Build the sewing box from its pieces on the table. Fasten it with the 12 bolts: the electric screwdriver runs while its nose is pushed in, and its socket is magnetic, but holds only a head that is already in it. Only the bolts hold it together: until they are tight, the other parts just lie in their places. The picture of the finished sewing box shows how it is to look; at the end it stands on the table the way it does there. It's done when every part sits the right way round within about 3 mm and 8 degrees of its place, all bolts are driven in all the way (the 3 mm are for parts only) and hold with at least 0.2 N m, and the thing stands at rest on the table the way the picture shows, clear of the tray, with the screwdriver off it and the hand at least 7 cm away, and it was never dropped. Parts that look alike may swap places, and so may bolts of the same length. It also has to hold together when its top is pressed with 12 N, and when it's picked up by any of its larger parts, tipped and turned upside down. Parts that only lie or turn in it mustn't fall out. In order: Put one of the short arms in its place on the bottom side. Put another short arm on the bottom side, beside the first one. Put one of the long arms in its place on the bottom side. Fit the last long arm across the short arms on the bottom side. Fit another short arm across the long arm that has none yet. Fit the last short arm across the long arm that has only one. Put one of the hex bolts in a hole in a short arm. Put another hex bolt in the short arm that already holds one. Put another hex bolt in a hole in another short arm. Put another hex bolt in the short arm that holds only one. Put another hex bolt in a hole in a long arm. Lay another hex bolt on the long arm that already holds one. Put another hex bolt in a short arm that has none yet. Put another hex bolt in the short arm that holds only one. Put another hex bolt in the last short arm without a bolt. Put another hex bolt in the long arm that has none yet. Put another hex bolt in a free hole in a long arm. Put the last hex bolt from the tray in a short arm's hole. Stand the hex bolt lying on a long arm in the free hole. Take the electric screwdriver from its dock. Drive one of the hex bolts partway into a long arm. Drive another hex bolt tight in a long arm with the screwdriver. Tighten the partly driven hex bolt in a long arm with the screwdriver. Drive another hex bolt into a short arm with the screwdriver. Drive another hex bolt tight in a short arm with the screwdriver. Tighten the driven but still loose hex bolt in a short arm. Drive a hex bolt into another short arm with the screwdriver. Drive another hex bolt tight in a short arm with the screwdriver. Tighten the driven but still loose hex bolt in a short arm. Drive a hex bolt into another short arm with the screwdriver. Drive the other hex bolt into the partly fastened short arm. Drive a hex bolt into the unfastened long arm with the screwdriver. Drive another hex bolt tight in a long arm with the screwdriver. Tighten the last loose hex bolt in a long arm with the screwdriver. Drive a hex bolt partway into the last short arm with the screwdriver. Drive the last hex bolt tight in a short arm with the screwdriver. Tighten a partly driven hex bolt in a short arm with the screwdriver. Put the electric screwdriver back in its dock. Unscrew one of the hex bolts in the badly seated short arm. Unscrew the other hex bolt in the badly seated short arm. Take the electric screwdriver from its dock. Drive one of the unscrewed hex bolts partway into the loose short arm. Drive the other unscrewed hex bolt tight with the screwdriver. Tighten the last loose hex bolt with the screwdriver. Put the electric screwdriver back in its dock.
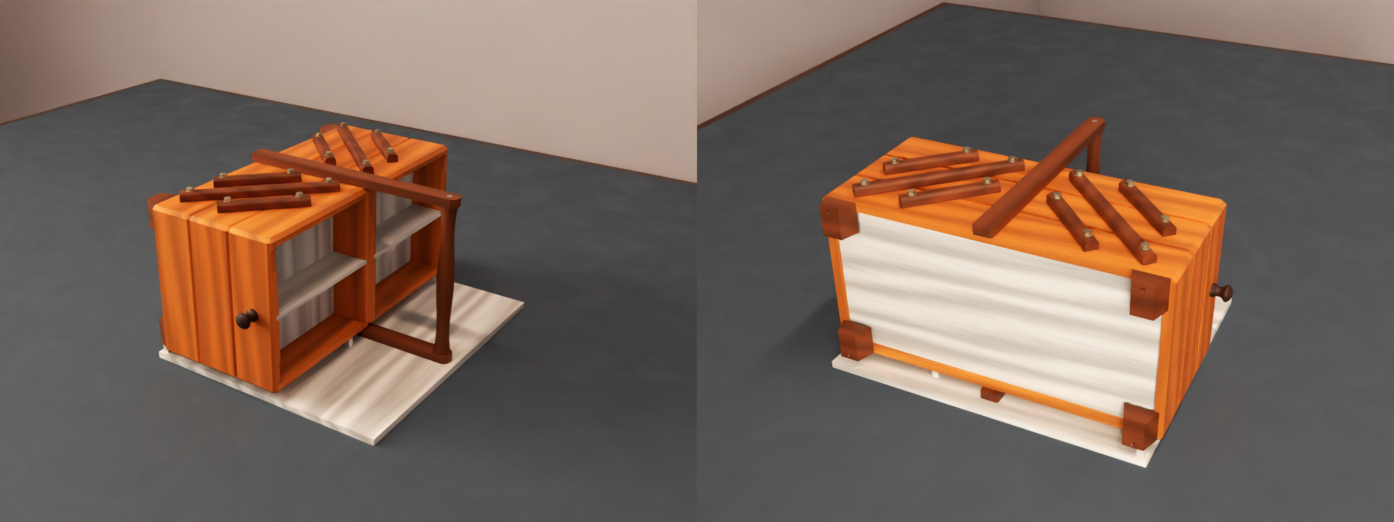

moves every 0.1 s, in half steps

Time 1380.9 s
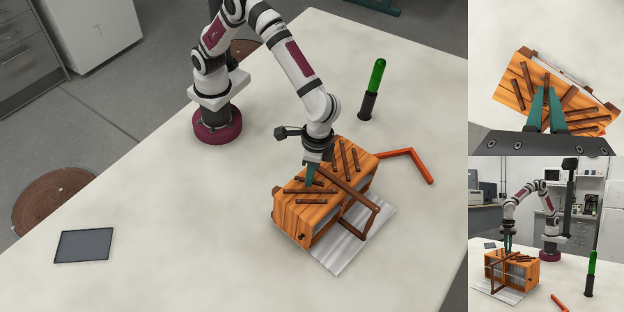C551 R537691382501600499534500594009

hold
hold
R500500500500500500496
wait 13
R498500501500506500500
R500500503500514500500
R501500504500524500500
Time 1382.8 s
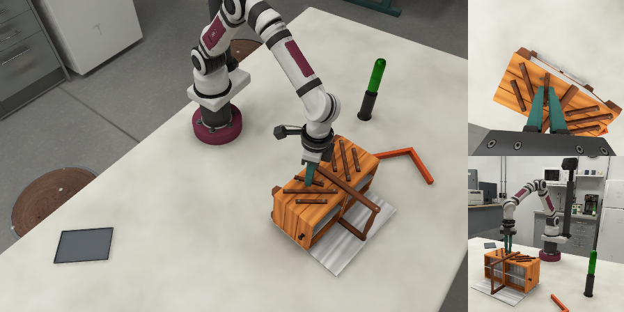C551 R537691383501600499539500592009

R500500507500532500500
R500500507500530500500
R502500506500524500500
R501500504500514500500
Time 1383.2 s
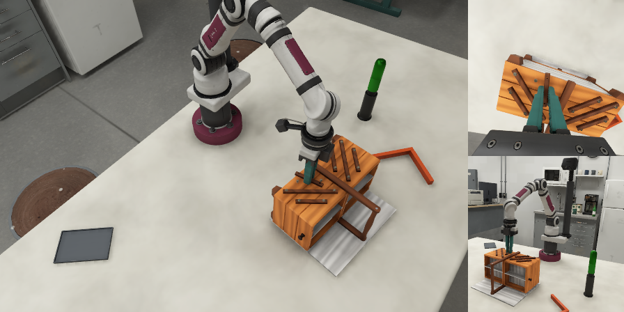C551 R537691384501600499557501582009

hold
hold
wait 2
R500500500500500500514
R500500500500500500508
